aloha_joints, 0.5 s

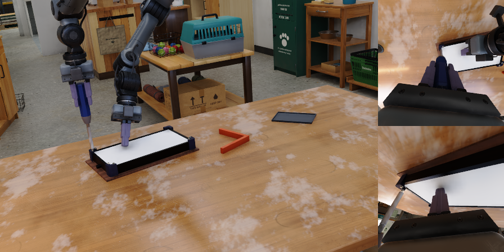R joints 39 35 -88 88 -27 -17 14, 395 -47 51, 17 51 -84, -95 -13 -27, 0. L joints 84 -4 -113 64 -67 4 -108, 502 -33 212, 0 1 -100, -100 -3 0, 30. Torso joints 574. Base. Camera 303 1313 583, -9 -93 -35, -99 13 -10
[1.463, -0.070, -1.978, 1.120, -1.168, 0.074, -1.880, 0.32, 0.678, 0.612, -1.530, 1.530, -0.473, -0.294, 0.244, 0.00, 0.574, 0.000, 0.000, 0.000]

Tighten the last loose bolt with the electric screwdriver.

[1.464, -0.070, -1.977, 1.121, -1.170, 0.075, -1.880, 0.00, 0.677, 0.612, -1.530, 1.528, -0.472, -0.294, 0.243, 0.00, 0.574, 0.000, 0.000, 0.000]
